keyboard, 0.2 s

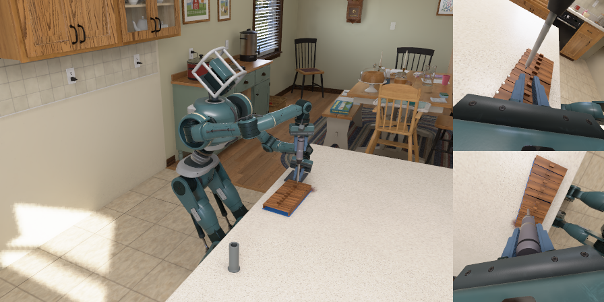R 353 707 1710, 0 100 0, -100 0 -1, 33. L 358 887 1749, -35 41 -85, -94 -15 31, 16. Base. Camera 985, 0 39 92, 100 0 0

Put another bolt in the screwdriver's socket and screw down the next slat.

R> d1 f6 s7 q9 x32 L> a9 f3 s6 i9 q8 j1
